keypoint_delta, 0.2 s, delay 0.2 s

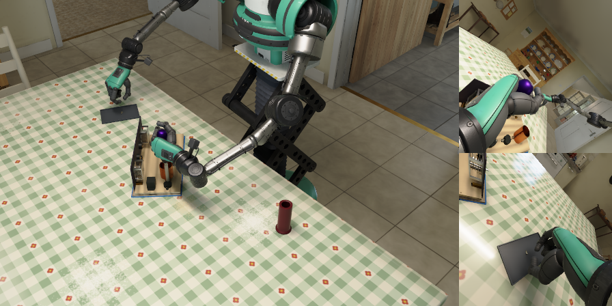R -430 1020 1566, -1 100 0, -60 0 -80, 5, tips 18 33 107, 19 61 108, 7 44 74, -10 41 65, -21 39 59. L -209 871 1199, -5 -8 100, 99 13 6, 0, tips 35 -64 102, 20 -37 69, 5 -36 69, -9 -32 64, -21 -30 62. Base. Camera 1069, 0 63 77, 100 1 0

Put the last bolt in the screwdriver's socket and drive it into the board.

R500500500t500500500m500500500r500500500l500500500 L500498499500502501500502501t499499500i500492486m500493488r499490491l500490487
